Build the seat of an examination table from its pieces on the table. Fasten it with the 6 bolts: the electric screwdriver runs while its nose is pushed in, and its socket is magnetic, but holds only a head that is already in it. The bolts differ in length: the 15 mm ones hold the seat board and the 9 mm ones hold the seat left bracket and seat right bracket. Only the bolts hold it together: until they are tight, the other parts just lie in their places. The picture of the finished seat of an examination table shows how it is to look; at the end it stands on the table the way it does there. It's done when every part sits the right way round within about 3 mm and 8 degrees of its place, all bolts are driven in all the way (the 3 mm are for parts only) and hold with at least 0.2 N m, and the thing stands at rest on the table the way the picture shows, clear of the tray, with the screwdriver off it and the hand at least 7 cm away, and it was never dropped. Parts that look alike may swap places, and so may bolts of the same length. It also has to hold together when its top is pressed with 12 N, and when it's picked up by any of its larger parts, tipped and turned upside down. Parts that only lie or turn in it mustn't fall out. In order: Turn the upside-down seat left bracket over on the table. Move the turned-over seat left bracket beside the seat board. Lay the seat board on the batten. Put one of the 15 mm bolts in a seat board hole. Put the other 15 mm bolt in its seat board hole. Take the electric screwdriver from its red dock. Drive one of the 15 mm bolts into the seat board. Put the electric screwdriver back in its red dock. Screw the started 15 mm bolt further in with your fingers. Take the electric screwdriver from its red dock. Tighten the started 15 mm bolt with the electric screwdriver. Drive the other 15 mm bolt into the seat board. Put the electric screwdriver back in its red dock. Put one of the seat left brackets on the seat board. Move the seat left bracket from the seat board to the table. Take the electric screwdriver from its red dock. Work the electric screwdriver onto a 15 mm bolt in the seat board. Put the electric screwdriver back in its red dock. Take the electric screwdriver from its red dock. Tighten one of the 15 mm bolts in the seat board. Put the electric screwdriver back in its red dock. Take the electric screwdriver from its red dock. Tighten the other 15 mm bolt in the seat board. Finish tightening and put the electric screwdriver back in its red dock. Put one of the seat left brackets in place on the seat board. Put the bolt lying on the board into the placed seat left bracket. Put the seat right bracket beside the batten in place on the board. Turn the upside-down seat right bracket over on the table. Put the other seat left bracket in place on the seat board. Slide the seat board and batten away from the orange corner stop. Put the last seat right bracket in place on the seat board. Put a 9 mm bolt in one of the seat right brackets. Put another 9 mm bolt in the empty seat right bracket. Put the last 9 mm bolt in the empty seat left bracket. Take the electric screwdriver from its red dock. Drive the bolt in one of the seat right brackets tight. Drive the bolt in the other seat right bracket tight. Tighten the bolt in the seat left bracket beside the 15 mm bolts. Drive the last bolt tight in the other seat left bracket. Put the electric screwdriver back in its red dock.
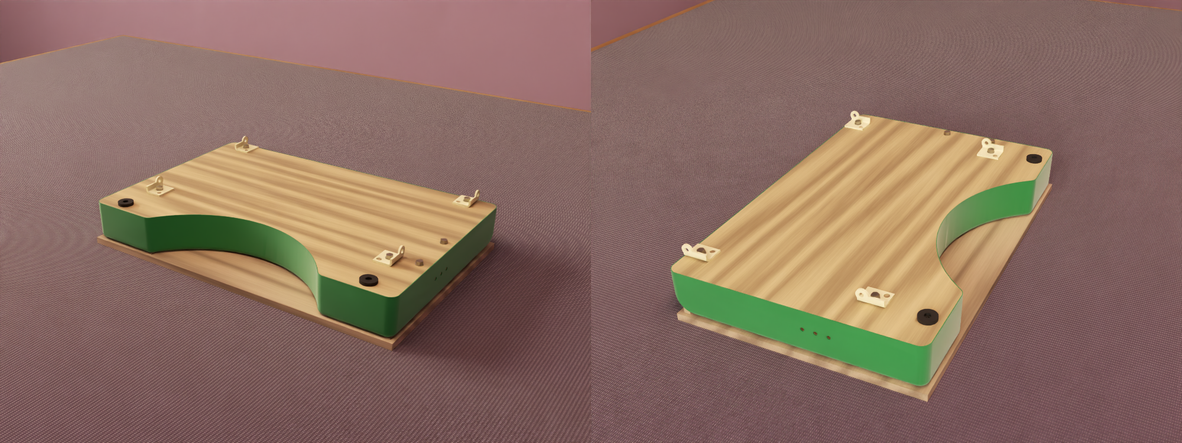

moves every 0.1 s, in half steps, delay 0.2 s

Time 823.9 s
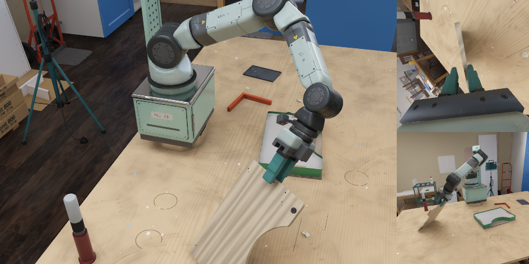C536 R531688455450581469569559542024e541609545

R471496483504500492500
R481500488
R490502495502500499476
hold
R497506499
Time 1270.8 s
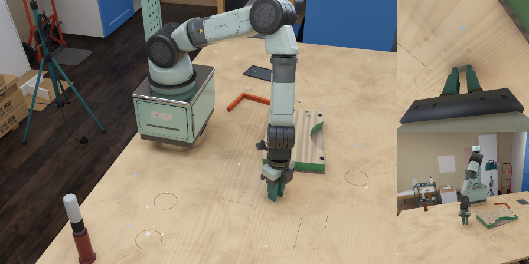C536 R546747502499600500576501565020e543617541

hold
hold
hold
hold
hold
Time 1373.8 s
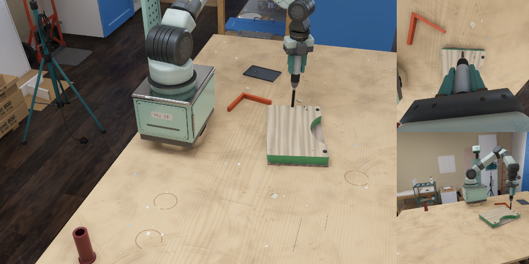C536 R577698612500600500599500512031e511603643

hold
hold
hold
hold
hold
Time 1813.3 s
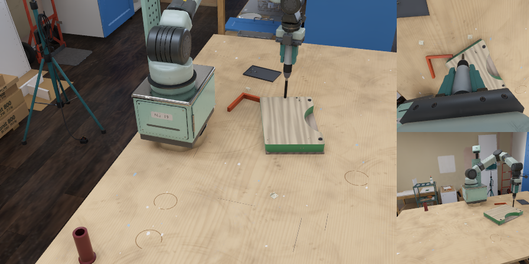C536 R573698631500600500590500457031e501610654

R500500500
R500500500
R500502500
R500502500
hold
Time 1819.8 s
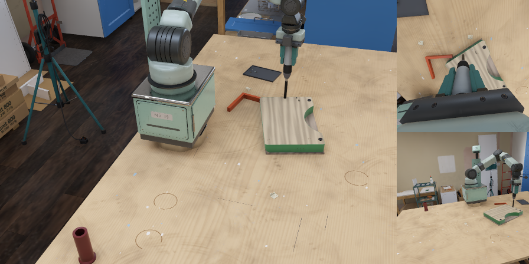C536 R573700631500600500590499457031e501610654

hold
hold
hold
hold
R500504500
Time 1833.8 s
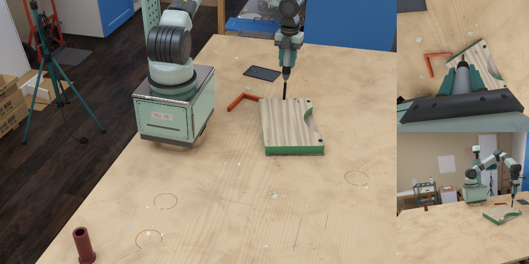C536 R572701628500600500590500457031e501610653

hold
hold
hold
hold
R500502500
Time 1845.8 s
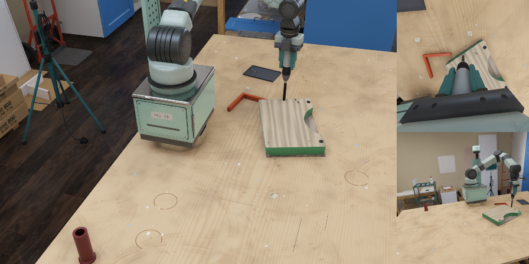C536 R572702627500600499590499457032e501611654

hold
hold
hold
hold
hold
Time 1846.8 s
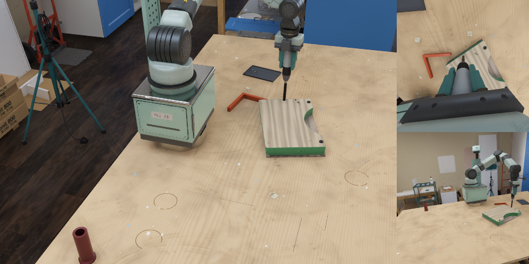C536 R572702627501600501590500457032e502611654

R498502501
hold
R498502501
hold
R500502500
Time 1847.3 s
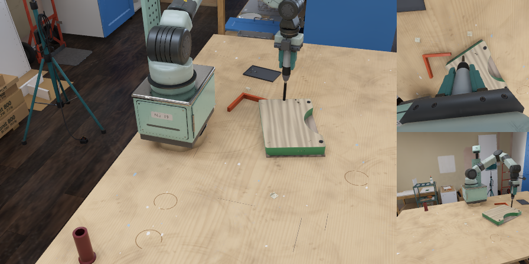C536 R572702628501600500590499457032e502610654

hold
R500500500
hold
hold
hold
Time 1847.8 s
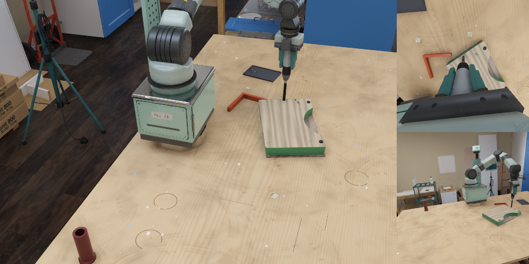C536 R572702628501600501590500457032e502610654

hold
hold
hold
hold
hold
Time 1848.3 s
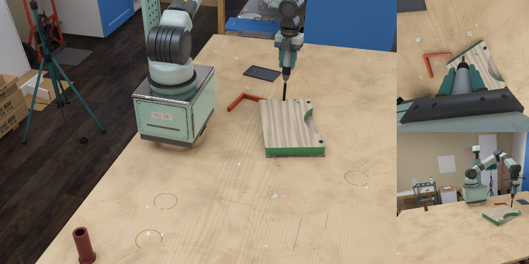C536 R572702628500600500590500457032e502610654

hold
hold
R498502501
hold
hold
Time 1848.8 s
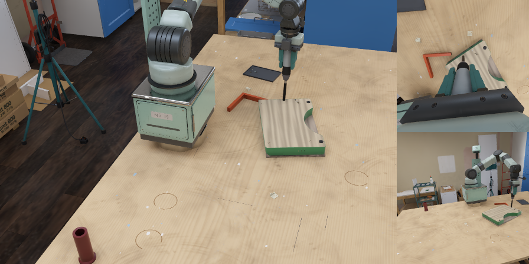C536 R572702628500600500590500457032e502611654

R500504500
R500502500
hold
hold
hold
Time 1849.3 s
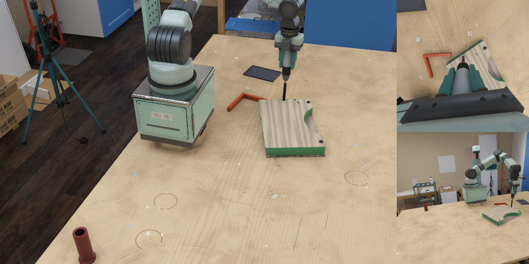C536 R572702628500600501590500457032e502610653

hold
hold
hold
hold
hold
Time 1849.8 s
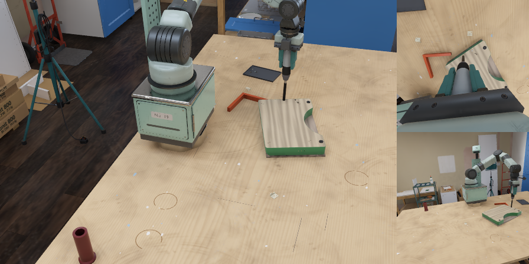C536 R572702628500600500590500457032e502610654

hold
hold
hold
R500504500
R500502500
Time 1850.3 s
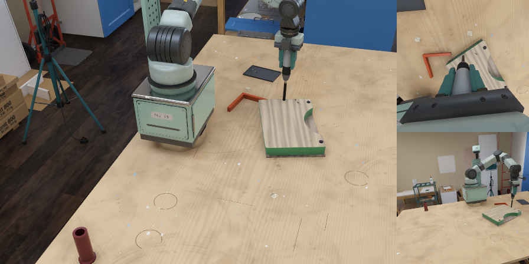C536 R572702628500600499590499457031e501611654

hold
hold
hold
hold
hold
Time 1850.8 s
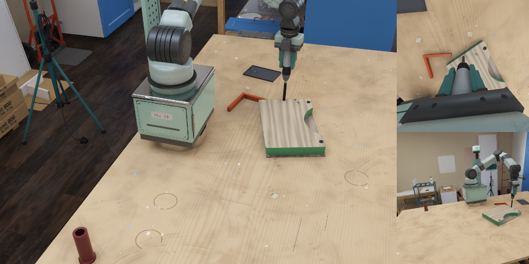C536 R572702628501600501590500457031e502610653

hold
hold
hold
hold
hold
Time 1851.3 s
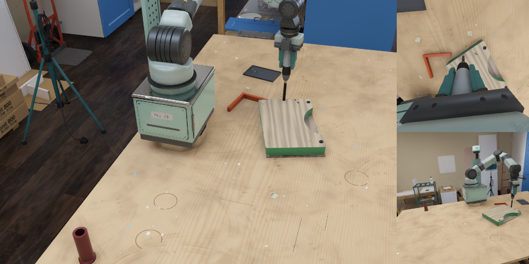C536 R572702628500600500590500457031e502610654

hold
hold
hold
hold
hold
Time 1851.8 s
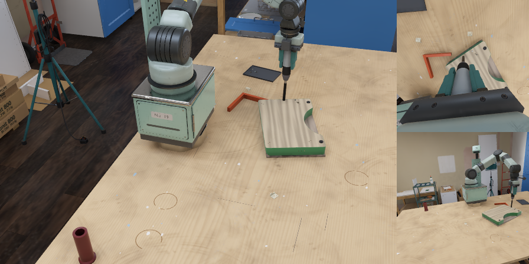C536 R572702628501600501590500457032e502610653

hold
hold
hold
hold
R500502500
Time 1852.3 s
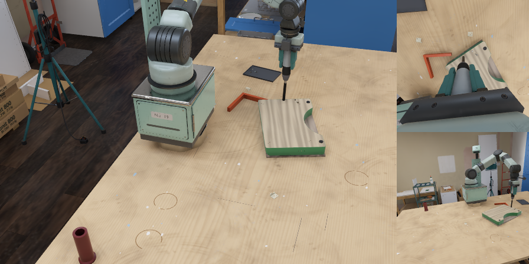C536 R572702628500600501590500457031e502610653

hold
hold
hold
hold
hold
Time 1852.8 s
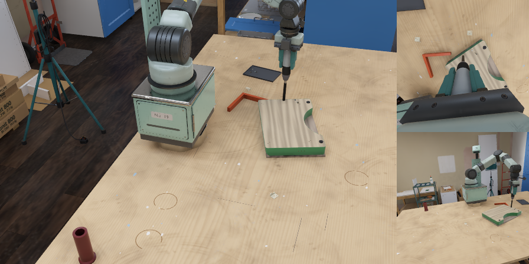C536 R572702628500600499590500457031e501611654

hold
hold
hold
hold
hold
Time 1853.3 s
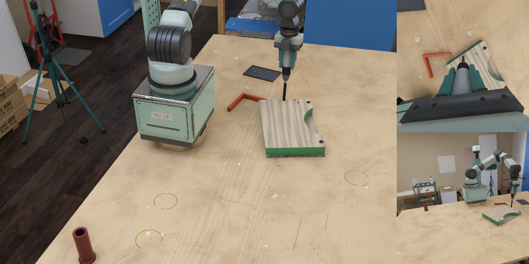C536 R572702628501600500590499457032e501610654

hold
hold
hold
hold
hold
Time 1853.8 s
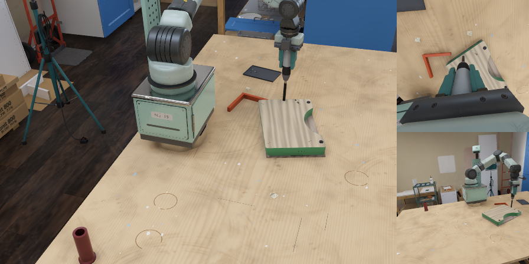C536 R572702628501600500590499457032e501610654

hold
hold
hold
hold
hold
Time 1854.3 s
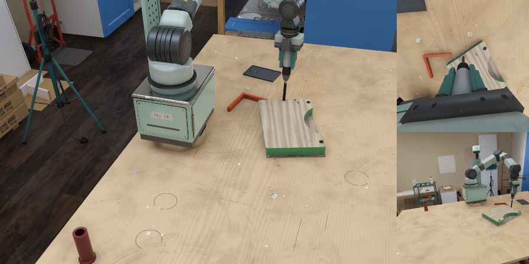C536 R572702628500600501590500457031e502610653

hold
hold
R500504500
hold
R500502500
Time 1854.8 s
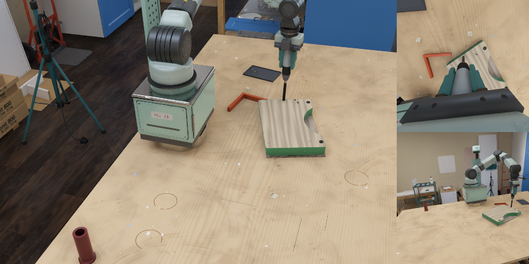C536 R572702628500600500590500457032e502610654

hold
hold
hold
hold
hold
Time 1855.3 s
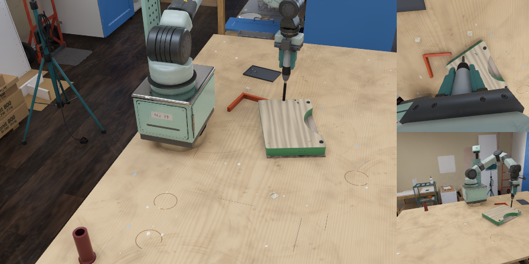C536 R572702628500600500590500457031e502610653

hold
hold
hold
hold
hold
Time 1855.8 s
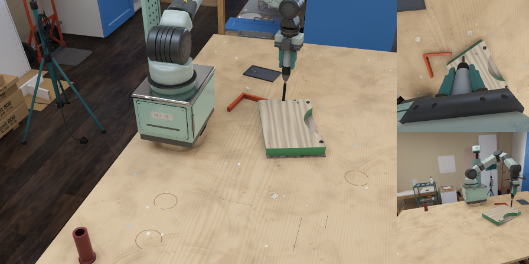C536 R572702628500600500590500457031e502611654

hold
hold
R500504500
R500502500
hold
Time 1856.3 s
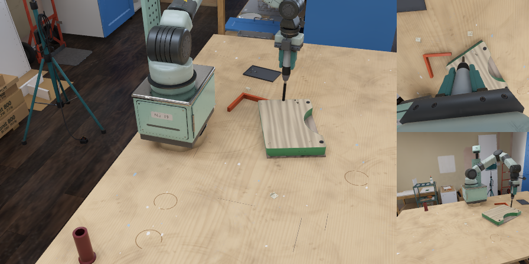C536 R572702628500600500590500457031e502610654

hold
hold
hold
hold
hold
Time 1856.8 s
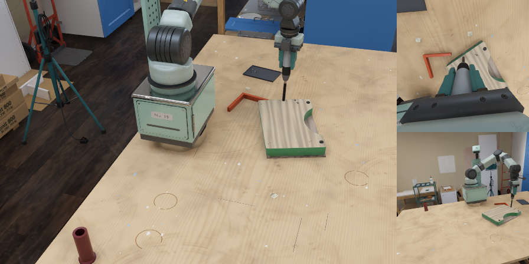C536 R572702628500600500590500457032e502610654

hold
hold
R500502500
hold
hold
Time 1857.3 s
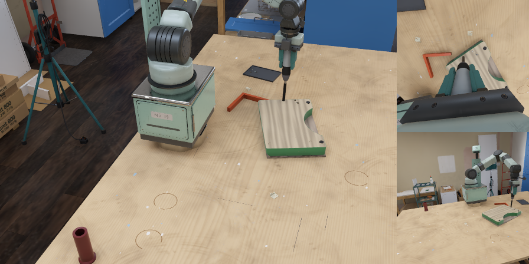C536 R572702628500600501590500457031e502610653

hold
hold
hold
hold
hold
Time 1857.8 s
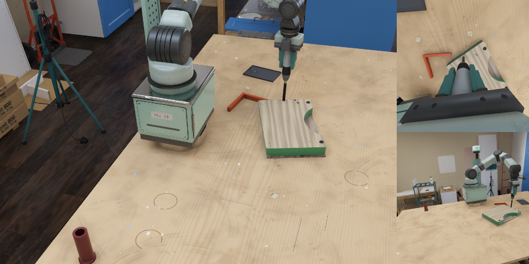C536 R572702628501600500590500457031e502610654

hold
hold
hold
R500504500
R500502500
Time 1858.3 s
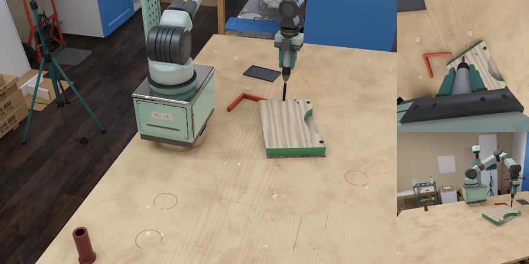C536 R572702628500600500590500457032e502610654

R500500500
R500502500
R500502500
hold
hold
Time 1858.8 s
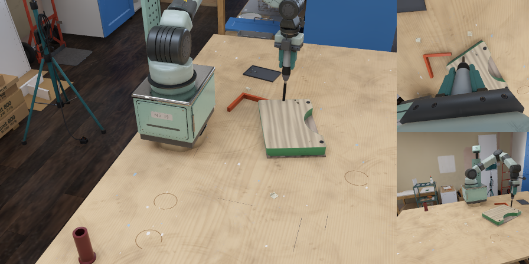C536 R572702627500600500590500457031e502610654

hold
R500504500
R498502501
R500500500
hold
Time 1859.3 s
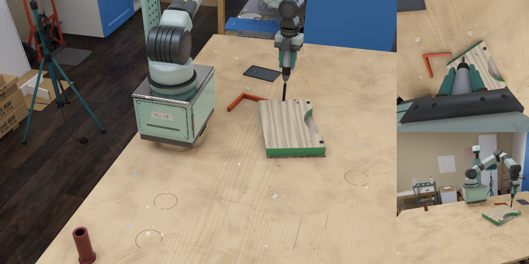C536 R572702628500600500590500457031e502610654

hold
hold
hold
hold
hold
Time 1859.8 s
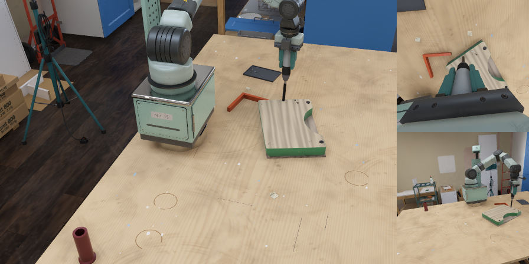C536 R572702628500600499590500457031e502611654

hold
hold
R500504500
R500502500
hold
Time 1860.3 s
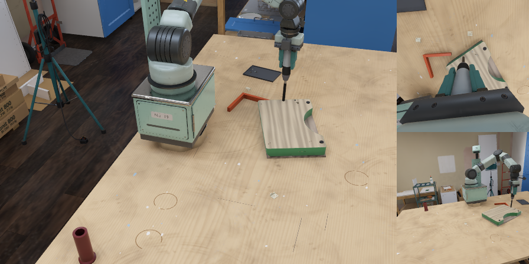C536 R572702628500600500590500457032e502610654

R500502500
hold
hold
hold
hold
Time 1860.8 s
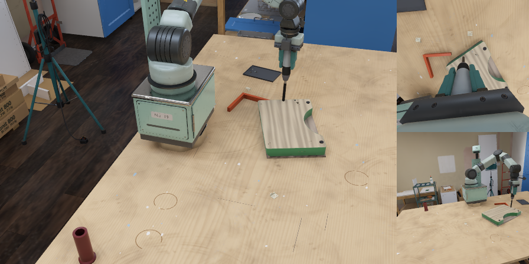C536 R572702627500600499590500457031e502610654

hold
hold
hold
hold
hold
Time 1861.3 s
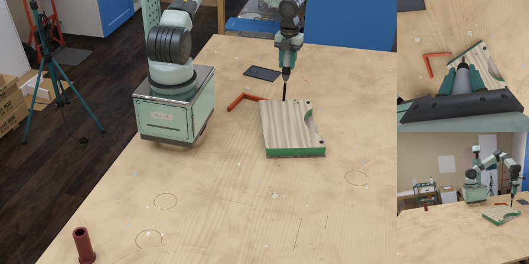C536 R572702628500600501590500457031e502610653

hold
R500504500
R500502500
hold
hold
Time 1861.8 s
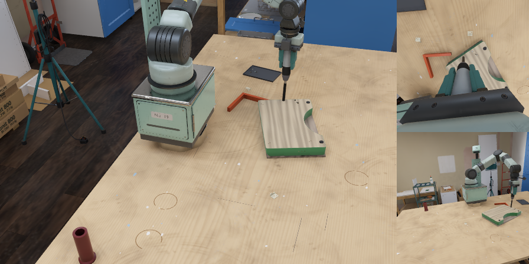C536 R572702628500600500590500457031e502610654

R500504500
R500502500
hold
hold
hold
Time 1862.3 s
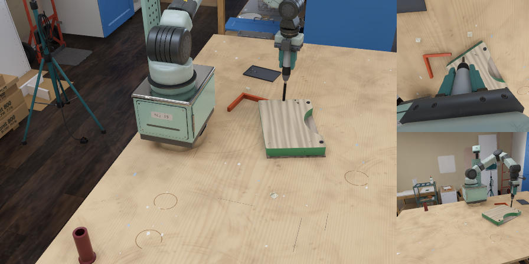C536 R572702628500600501590500457031e502610653

hold
hold
R498504501
R500502500
hold
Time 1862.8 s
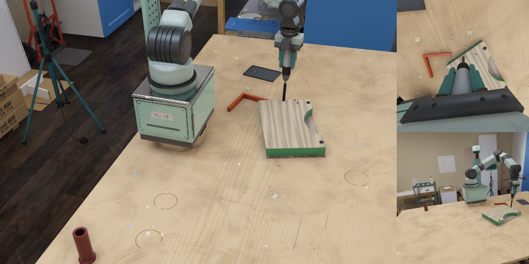C536 R572702627500600500590500457031e502610654

hold
R499502503
hold
R500504500
R500502500
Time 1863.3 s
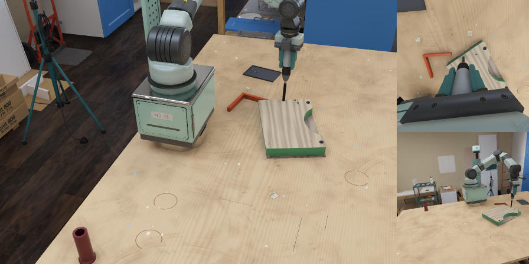C536 R572702628500600500590500457031e501610654

hold
hold
hold
hold
hold
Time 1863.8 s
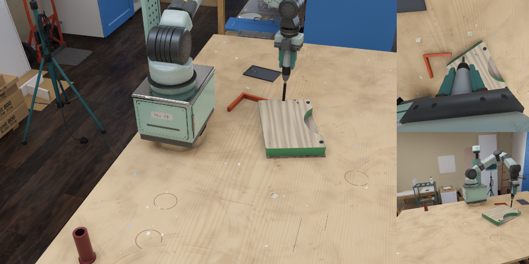C536 R572702627501600501590500457031e502609653

hold
hold
R500502500
hold
hold
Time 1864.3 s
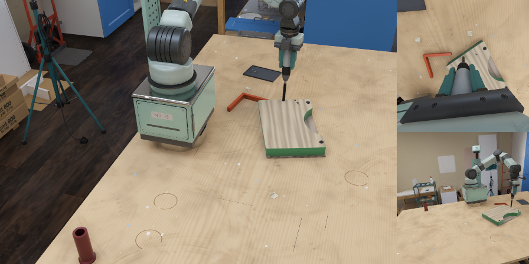C536 R572702628500600501590500457031e502610653

hold
hold
R500504500
R500502500
hold
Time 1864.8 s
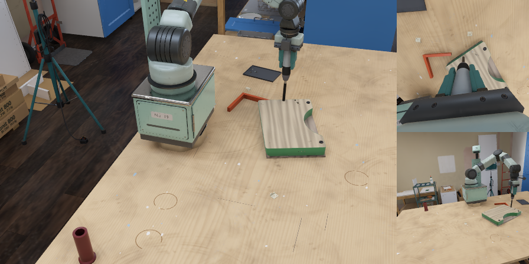C536 R572702628501600501590500457031e502610653

hold
R500502500
R500506500
hold
hold
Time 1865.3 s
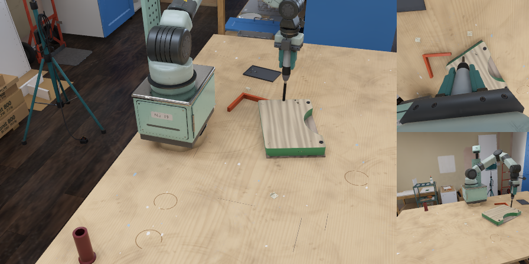C536 R572702628500600500590500457032e502610653

R500504500
hold
R498506501
R498506501
hold
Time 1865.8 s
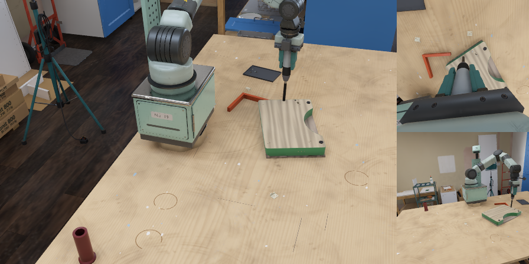C536 R572702627500600500591500458032e502610653

hold
hold
hold
hold
hold
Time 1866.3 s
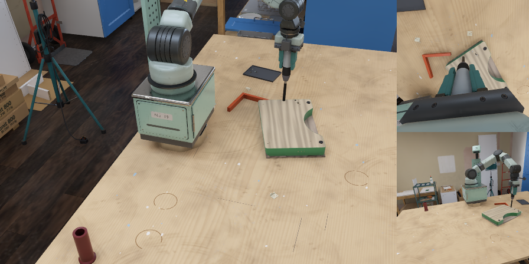C536 R572702628501600500590499457032e502610654

hold
R500508500
R500506500
hold
hold
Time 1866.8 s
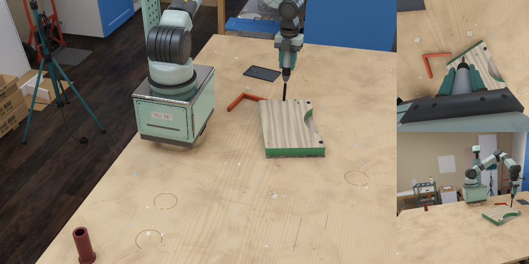C536 R572703627501600500590499457031e502610653

R498506501
hold
R498508501
R500504500
hold
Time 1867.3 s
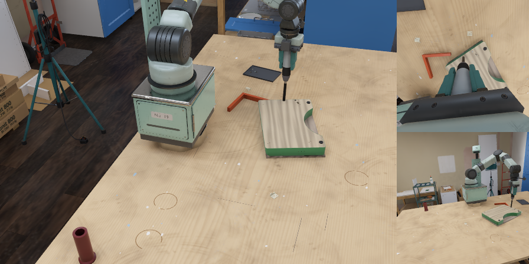C536 R572703628500600499590499457032e502611654

hold
hold
hold
hold
hold
